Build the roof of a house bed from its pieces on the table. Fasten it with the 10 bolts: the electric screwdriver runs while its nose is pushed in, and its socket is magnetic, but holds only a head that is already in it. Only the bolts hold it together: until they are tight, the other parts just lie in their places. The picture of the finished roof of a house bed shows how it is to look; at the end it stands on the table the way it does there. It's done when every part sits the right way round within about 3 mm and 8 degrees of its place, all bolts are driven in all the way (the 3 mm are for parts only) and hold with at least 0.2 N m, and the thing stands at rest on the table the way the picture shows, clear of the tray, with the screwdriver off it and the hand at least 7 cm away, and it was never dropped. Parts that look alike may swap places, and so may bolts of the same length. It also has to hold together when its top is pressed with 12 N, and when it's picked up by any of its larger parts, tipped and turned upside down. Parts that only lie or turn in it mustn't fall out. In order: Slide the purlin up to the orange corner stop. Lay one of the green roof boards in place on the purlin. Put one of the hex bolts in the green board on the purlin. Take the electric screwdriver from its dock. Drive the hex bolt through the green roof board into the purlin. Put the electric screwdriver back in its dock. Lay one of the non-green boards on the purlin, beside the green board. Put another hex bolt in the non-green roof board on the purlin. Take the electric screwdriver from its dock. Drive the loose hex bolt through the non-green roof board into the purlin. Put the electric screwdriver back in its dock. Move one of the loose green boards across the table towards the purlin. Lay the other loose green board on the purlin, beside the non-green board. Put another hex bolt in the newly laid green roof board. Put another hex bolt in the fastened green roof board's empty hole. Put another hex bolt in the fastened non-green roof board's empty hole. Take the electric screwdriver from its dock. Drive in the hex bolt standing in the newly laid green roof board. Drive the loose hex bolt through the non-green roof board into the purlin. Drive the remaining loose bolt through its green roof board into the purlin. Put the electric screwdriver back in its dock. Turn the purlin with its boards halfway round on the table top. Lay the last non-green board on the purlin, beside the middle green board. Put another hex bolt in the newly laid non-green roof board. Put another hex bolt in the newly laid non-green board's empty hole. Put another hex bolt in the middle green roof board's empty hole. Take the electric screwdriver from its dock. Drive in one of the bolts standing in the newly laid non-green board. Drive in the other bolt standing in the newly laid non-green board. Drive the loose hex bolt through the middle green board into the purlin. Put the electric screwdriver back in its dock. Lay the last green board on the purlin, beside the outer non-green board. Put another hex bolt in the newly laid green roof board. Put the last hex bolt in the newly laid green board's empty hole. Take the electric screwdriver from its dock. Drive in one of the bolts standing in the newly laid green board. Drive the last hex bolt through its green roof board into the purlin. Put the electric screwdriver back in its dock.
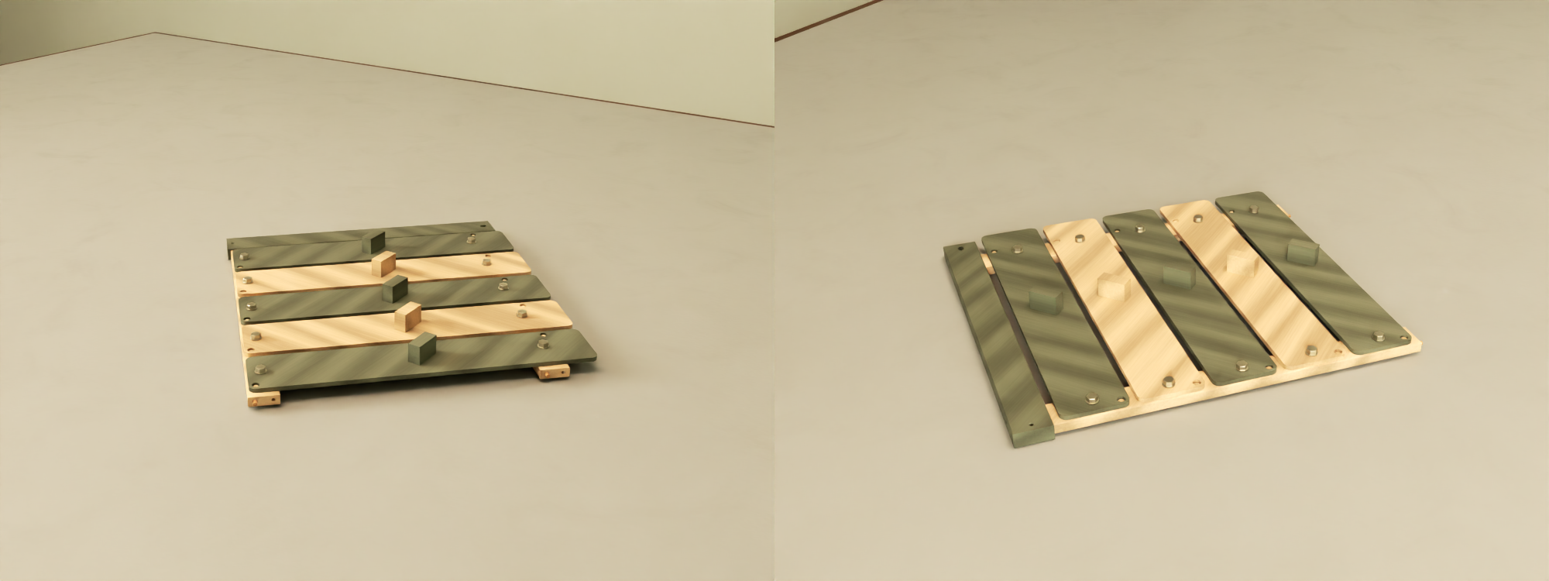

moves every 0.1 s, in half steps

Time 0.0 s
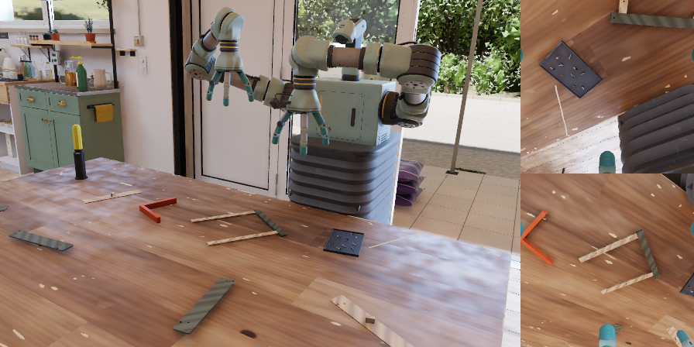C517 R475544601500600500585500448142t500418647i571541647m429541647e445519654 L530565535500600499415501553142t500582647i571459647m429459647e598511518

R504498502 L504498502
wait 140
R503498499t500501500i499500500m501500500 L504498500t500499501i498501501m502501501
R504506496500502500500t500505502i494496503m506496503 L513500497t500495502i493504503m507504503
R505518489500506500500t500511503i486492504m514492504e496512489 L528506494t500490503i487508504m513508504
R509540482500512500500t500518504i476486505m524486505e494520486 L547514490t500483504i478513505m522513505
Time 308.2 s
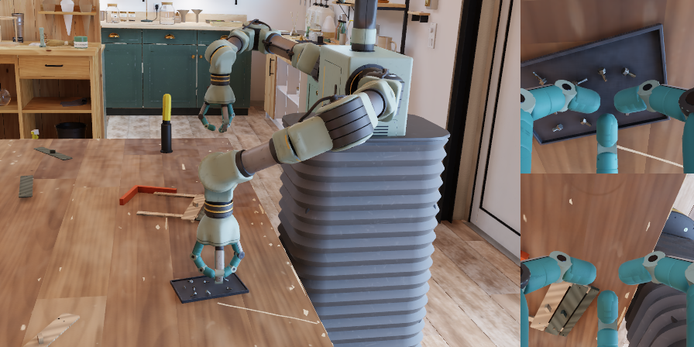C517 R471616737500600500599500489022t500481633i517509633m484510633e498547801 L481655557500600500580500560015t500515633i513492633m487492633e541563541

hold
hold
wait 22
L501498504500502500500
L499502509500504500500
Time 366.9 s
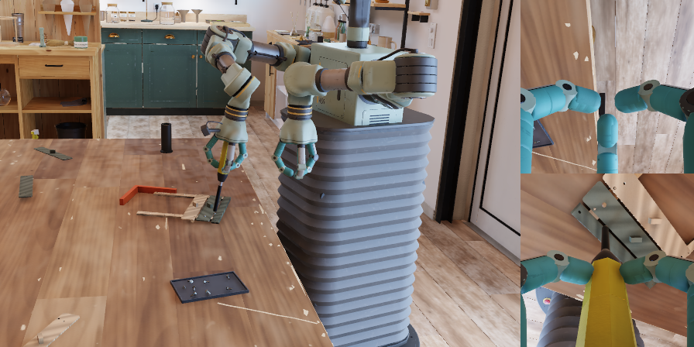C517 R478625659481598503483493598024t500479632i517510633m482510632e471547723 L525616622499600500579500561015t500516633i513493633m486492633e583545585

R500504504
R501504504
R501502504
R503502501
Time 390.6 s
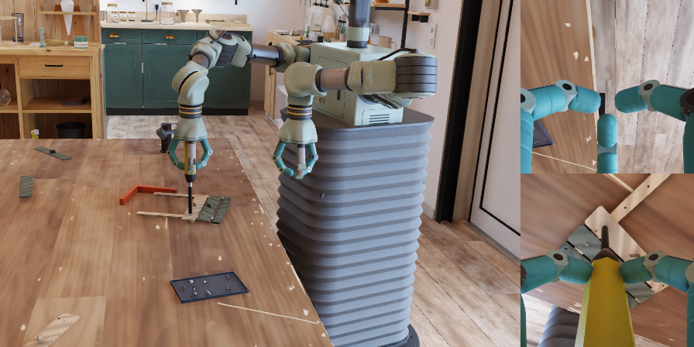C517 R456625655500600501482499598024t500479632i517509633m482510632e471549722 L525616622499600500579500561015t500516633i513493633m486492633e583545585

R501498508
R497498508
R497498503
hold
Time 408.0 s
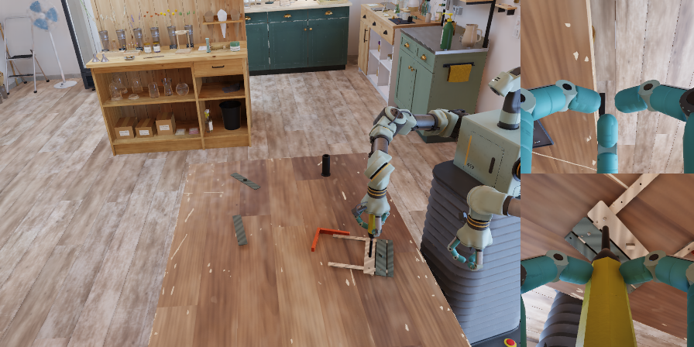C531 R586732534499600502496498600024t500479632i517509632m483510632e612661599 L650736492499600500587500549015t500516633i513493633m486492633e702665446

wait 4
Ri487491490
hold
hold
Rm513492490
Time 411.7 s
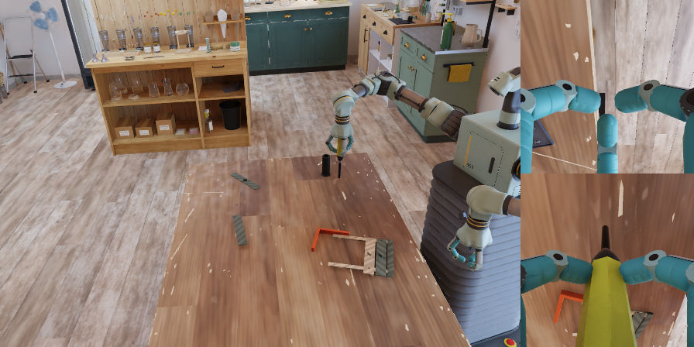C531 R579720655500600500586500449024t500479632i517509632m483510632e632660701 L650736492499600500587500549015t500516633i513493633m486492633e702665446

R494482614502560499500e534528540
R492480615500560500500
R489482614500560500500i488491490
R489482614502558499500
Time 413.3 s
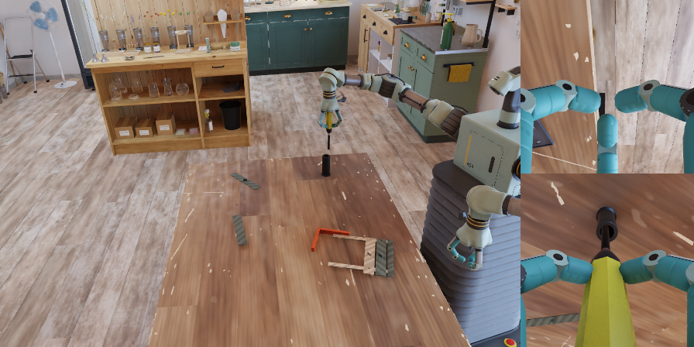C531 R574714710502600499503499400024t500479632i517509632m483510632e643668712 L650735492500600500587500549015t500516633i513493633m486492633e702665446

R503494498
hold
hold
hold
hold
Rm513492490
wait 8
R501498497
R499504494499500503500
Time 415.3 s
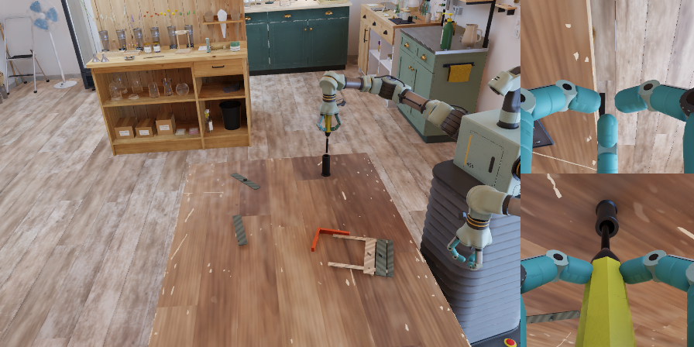C531 R573719709498600498503498400024t500479632i517509632m483510632e643671713 L650735492499600500587501549015t500516633i513493633m486492633e702665446

R499532494498500504500
R501532497
R503534498
R502538499
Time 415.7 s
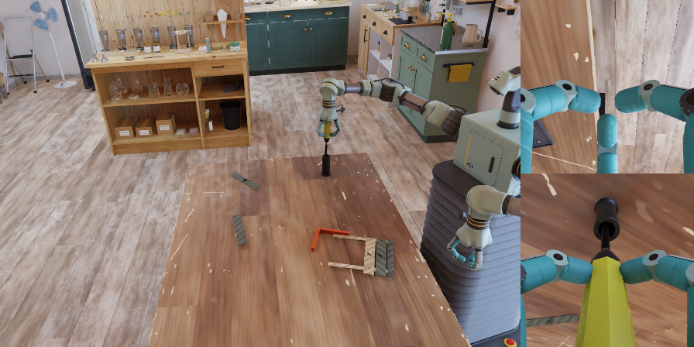C531 R572726708497600496503497400024t500479632i517509632m483510632e644674714 L650735492499600500587501549015t500516633i513493633m486492633e702665446

R502544499
R502548499
R503546498m512491490
R503540501
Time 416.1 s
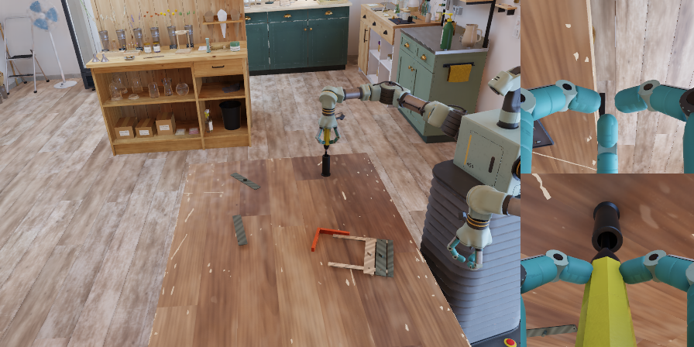C531 R572736708497600496503497400024t500479632i517509632m483510632e644677714 L650735492499600500587501549015t500516633i513493633m486492633e702665446

R504528500
R504518500i488490490
R505506497
hold
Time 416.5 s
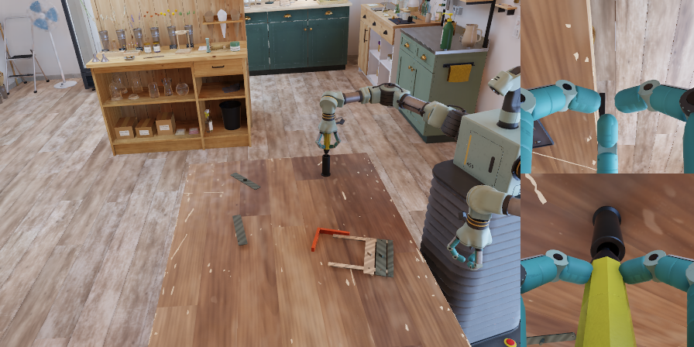C531 R572741709497600496503496400024t500479632i517509632m483510632e644679714 L650735492499600500587501549015t500516633i513493633m486492633e702665446

hold
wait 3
R502498499
R502500499
R503504498
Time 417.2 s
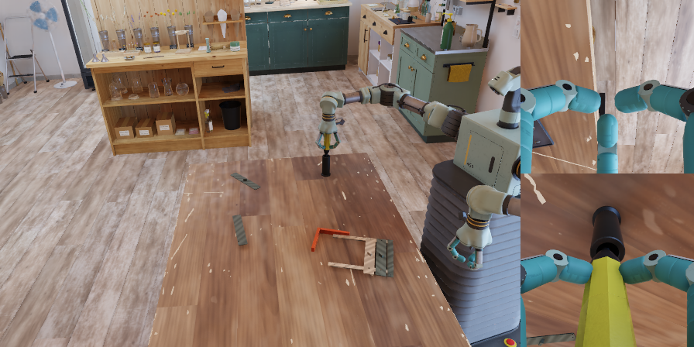C531 R572742708497600496503496400024t500479632i517509632m483510632e644679714 L650735492499600500587501549015t500516633i513493633m486492633e702665446

R503504498
R503506498
R502504499
R503504498
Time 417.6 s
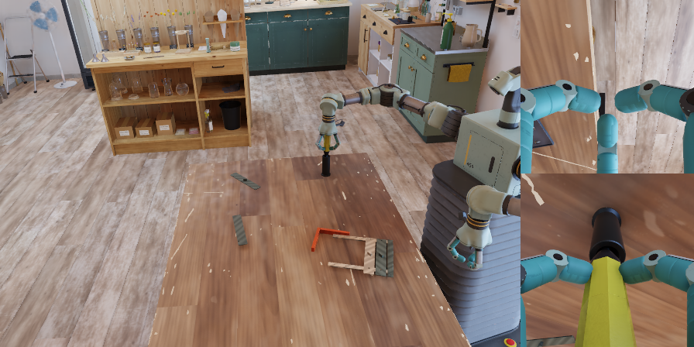C531 R572744708497600496503496400024t500479632i517509632m483510632e644680714 L650735492499600500587501549015t500516633i513493633m486492633e702665446

R503504498
R503506498
R502506499
R502504499
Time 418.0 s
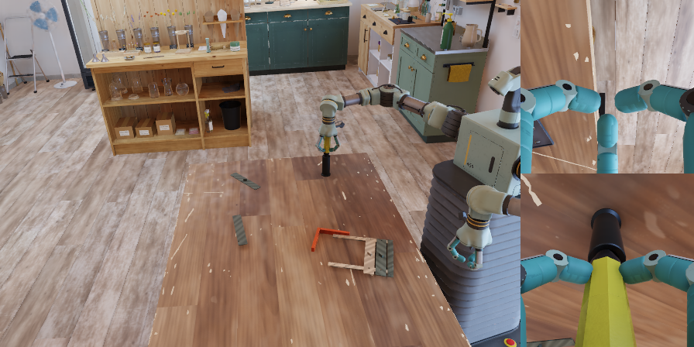C531 R572746708497600496503496400024t500479632i517509632m483510632e644680714 L650735492499600500587501549015t500516633i513493633m486492633e702665446

R502494499
hold
hold
R504494500
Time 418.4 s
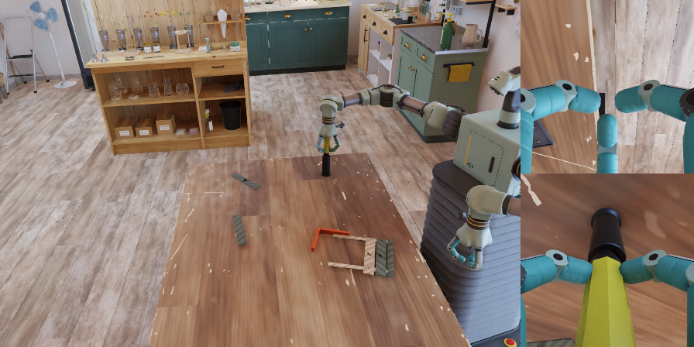C531 R572746708497600496503496400024t500479632i517509632m483510632e644680714 L650735492500600500587501549015t500516633i513493633m486492633e702665446

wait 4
R503496501t500506497i492494495m508494495
Rt500501499i498499499m502499499
Rt500499500i501500500m499501500
Rt500497500i502501500m498501500
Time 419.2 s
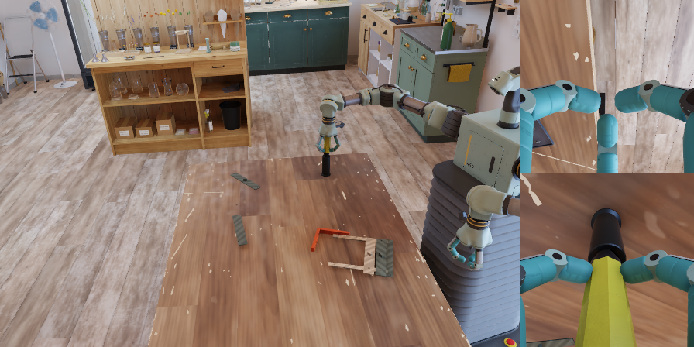C531 R572746708496600496503496400026t500478632i518510633m482511633e644680714 L650735492499600500587501549015t500516633i513493633m486492633e702665446

Rt500496500i503501500m497501500
Rt500494499i506503499m494503499
Rt500490503i513508505m486507505
Rt500489508i514509509m485508509
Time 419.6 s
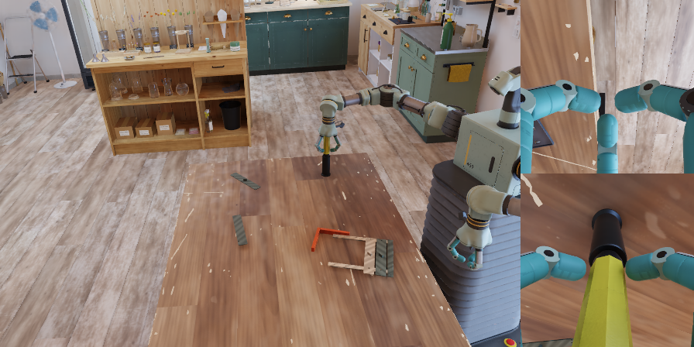C531 R572746708496600496503497400041t500471633i525513634m476514633e644680714 L650735492499600500587501549015t500516633i513493633m486492633e702665446

Rt500490508m489506508
Rm496502504
Rt500497502
Rt500498502
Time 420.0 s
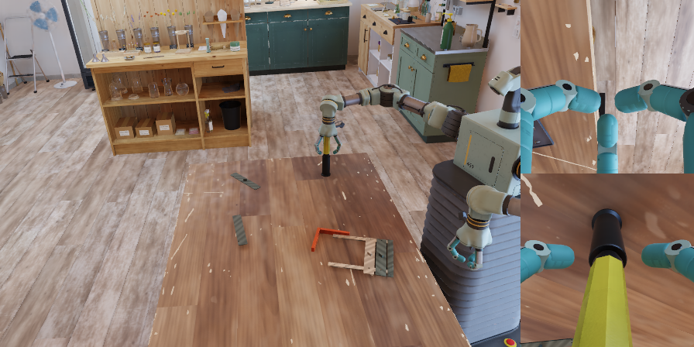C531 R572746708497600496503496400063t500461641i535520642m465520641e644680714 L650735492499600500587501549015t500516633i513493633m486492633e702665446

Rt500500501
Rt500501499
Rt500500499
Rt500499500
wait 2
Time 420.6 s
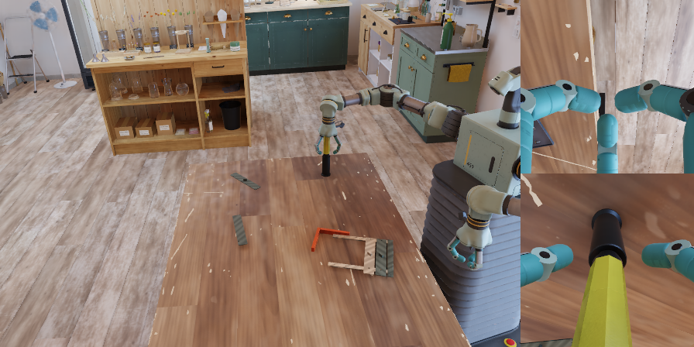C531 R572746708497600496503496400064t500460642i535520642m465520641e644680714 L650735492499600500587501549015t500516633i513493633m486492633e702665446

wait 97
R502490499
R502480499
R503462498
R505448497
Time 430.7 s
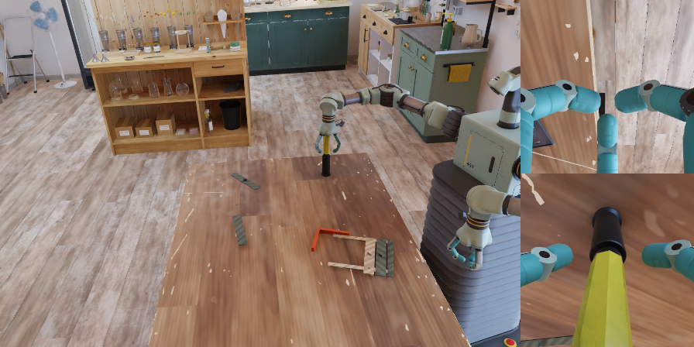C531 R572743708496600496503496400064t500460642i535520642m465520641e644680714 L650735492500600500587501549015t500516633i513493633m486492633e702665446

R506432499
R504422500
R504416502
R505418501
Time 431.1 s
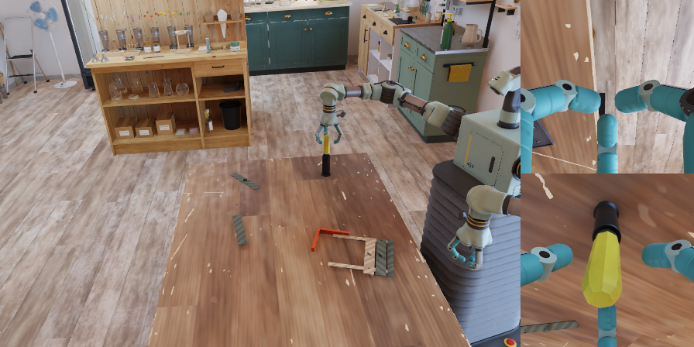C531 R572729709496600496503496400064t500460642i535520642m465520641e645676714 L650735492499600500587501549015t500516633i513493633m486492633e702665446

R507426496
R511434487
R518454467502500499500
R528476445
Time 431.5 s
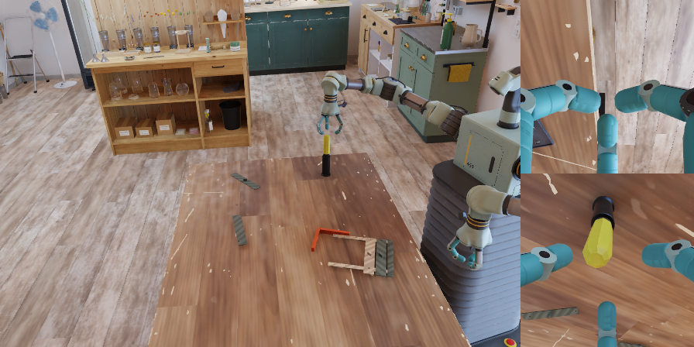C531 R574718706496600496503497400064t500460642i535520642m465520641e645673714 L650735492499600500587501549015t500516633i513493633m486492633e702665446

R539500420
R546512402501500497500
R548522394
R549524392501500497500
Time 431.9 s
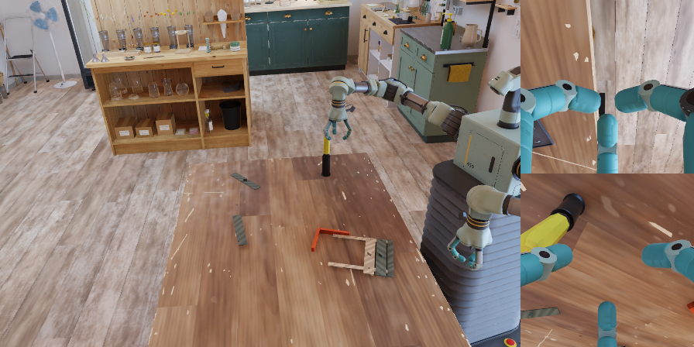C531 R581719690497600498503498400064t500460642i535520642m465520641e647675716 L650735492499600500587501549015t500516633i513493633m486492633e702665446

R550526393e493498495
R550526393501500497500
R551526395
R552526397
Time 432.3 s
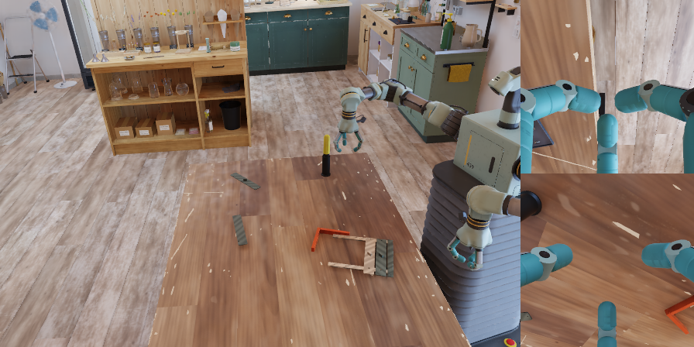C531 R590725670498600499503499400064t500460642i535520642m465520641e645674714 L650735492499600500587501549015t500516633i513493633m486492633e702665446

R553526399499500498500
R550524398
R549526396501500497500
R550526398
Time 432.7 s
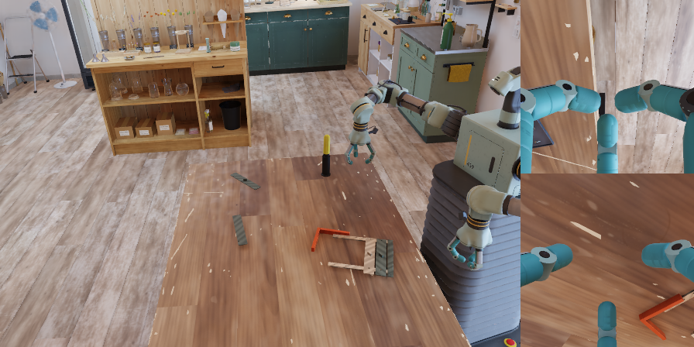C531 R599730650499600500503500400064t500460642i535520642m465520641e638674709 L650735492499600500587501549015t500516633i513493633m486492633e702665446

R548524403e444488451
R545522414
R536516434499500498500
R525510456
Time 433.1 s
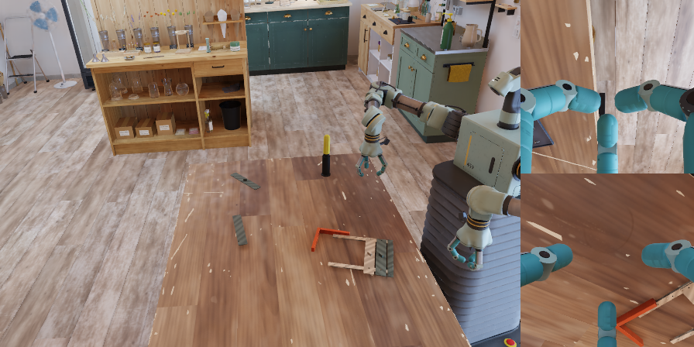C531 R607735634500600501503501400064t500460642i535520642m465520641e628672701 L650736492499600500587500549015t500516633i513493633m486492633e702665446

R512504477
hold
hold
hold
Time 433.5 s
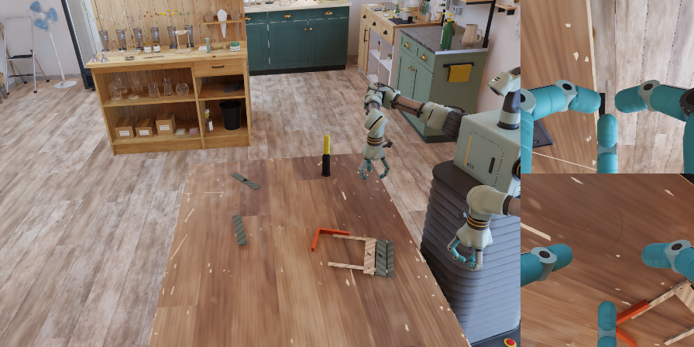C531 R609736631500600500503500400064t500460642i535520642m465520641e626672699 L650735492499600500587501549015t500516633i513493633m486492633e702665446

hold
hold
hold
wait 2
B499496499
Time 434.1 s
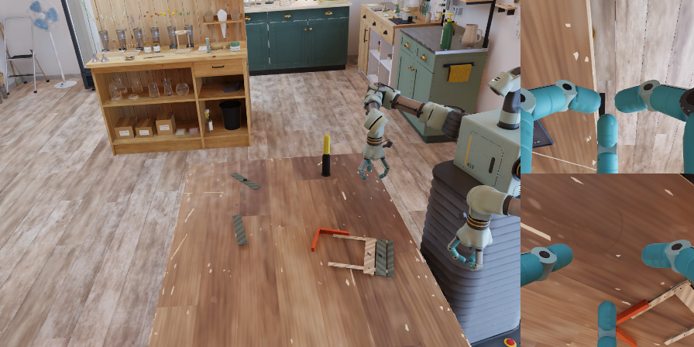C531 R609736631501600500503500400064t500460642i535520642m465520641e626672699 L650736492499600500587500549015t500516633i513493633m486492633e702665446

B498490498
B497483496
B496476495
B495469493
